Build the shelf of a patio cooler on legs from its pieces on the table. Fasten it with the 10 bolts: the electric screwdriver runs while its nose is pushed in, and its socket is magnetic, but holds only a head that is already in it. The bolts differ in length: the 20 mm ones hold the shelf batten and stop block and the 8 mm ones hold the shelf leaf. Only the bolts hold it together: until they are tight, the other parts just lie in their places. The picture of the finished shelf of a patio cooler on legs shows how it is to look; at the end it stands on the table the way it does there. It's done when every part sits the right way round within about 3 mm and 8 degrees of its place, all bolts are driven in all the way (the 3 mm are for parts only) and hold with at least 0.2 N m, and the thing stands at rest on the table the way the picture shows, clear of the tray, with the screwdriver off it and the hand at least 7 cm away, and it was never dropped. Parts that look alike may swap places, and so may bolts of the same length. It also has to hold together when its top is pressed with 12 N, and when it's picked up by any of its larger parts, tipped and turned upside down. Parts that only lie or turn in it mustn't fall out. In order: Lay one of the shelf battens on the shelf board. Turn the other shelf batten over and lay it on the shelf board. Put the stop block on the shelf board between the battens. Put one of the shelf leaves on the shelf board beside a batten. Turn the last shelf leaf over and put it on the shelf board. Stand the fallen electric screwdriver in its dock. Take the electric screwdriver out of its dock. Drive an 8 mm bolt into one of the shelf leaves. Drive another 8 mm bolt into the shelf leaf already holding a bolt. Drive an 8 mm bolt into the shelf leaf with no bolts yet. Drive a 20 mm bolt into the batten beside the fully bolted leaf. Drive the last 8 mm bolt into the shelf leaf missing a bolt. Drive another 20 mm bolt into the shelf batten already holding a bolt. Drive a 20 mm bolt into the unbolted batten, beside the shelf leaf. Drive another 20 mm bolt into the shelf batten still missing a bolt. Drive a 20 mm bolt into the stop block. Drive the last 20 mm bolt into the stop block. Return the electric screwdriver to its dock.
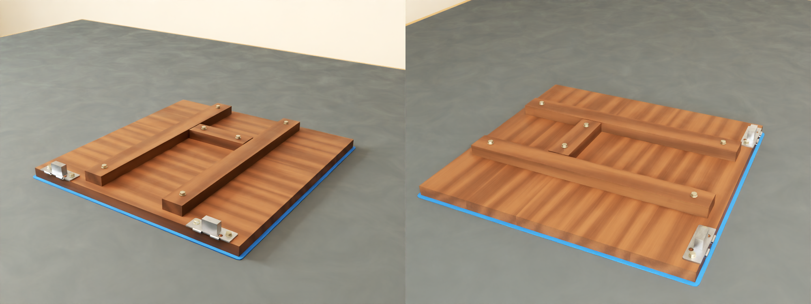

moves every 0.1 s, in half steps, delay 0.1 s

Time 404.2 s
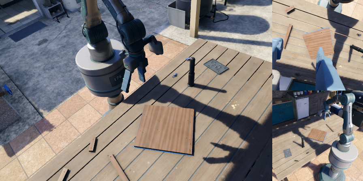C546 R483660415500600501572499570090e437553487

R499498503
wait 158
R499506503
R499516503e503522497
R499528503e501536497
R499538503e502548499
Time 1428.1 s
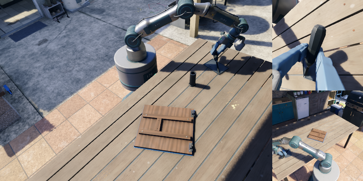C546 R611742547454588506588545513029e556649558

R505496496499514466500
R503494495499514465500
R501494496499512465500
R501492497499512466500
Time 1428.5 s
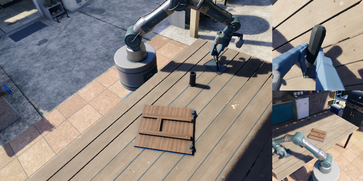C546 R613742547477597509597522504029e546635557

R503494497499514466500
R505494496499514466500
R501492497499514466500
R501492497499514466500
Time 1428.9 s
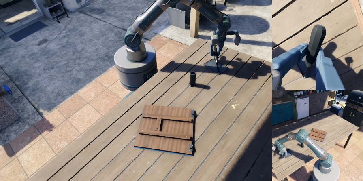C546 R614741546502600508600498494029e537624558

R499492496499514466500
R501492497499514466500
R501492497499514466500
R499492496500514468500
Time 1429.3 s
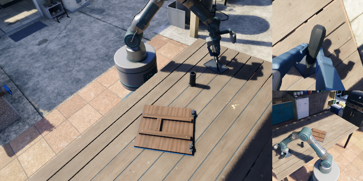C546 R615740546527596505595474485029e528616559

R497492497499510479500
R497496497
hold
hold
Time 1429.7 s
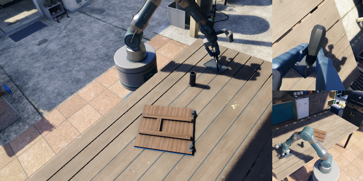C546 R615739546538592503591463480029e524613559

R497496497502500499500
hold
hold
hold
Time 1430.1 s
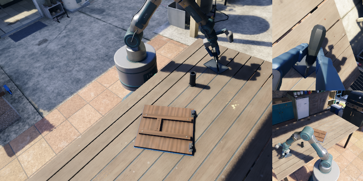C546 R615739546538592503591463480029e524613559

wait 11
R496498499500500500500
R496506501495498504500
R497512503488498508500
R497516503484498510500
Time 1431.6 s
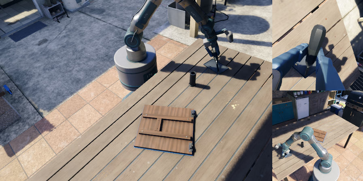C546 R615740546537593501592464482029e524613560

R499512503486498509500
R498504507491498505500
R499494509
R498484511
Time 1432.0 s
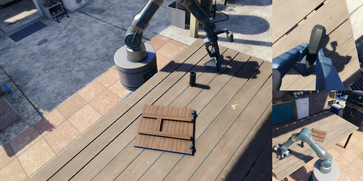C546 R615743547532595493594468486029e527615562

R500476513
R501470508505502503500
R505466503510506505500
R507464496517510507500
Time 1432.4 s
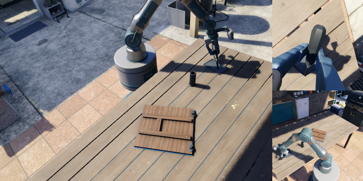C546 R615739549530595495594469484029e526614564

R509464490524512509500
R510464486529512509500
R512462485532512508500
R511460482534512507500
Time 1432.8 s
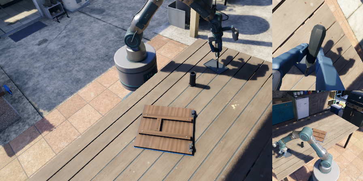C546 R618732547524596510594479471029e526614559

R507462478534512507500
R507462477534512505500
R505462477534512501500
R503466478532510500500
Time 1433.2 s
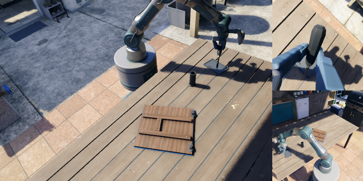C546 R620725543522592532591492459029e528617552

R499470479527508499500
R497478484520506497500
R494482489514504497500
R496488495508502499500
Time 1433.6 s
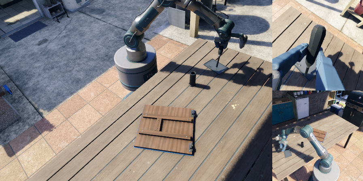C546 R621720539525585546589499454029e528620545

hold
hold
hold
hold
hold
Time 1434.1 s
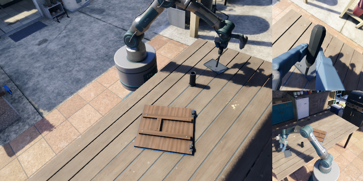C546 R621719539525584548588500453029e528620544

hold
hold
hold
hold
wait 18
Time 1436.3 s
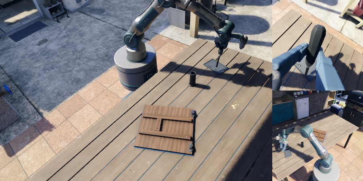C546 R621719539525584548588500453029e528620544

hold
hold
hold
hold
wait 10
